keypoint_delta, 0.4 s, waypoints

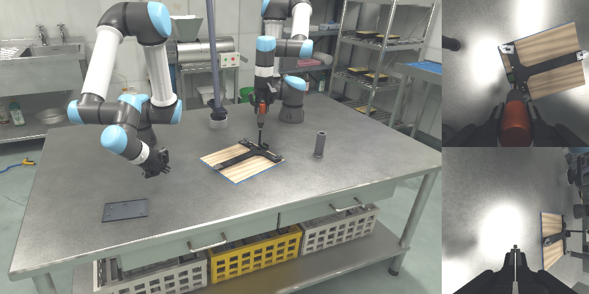R -206 614 965, 39 73 56, 61 -66 44, 2. L 178 494 1260, 0 100 -2, -94 0 -35, 35. Camera 700, 0 48 88, 100 0 0

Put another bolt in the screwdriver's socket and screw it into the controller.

R520508517516472524514478511 L500504501533499511468499487
